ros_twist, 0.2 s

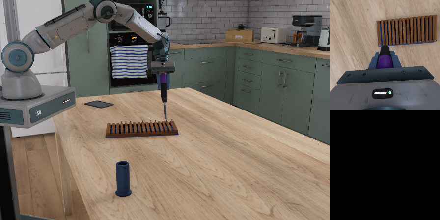R 532 393 176, 17 -37 -91, -92 -40 -1, 32. Base. Camera 991 -1156 513, -27 93 -27, 96 28 0

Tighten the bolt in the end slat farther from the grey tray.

twist: {linear: {x: 0.001, y: 0.002, z: -0.001}, angular: {x: 0.00, y: 0.00, z: 0.00}}
gripper: {position: 0.022}
cmd_vel: {linear: {x: 0.000, y: 0.000}, angular: {z: 0.00}}
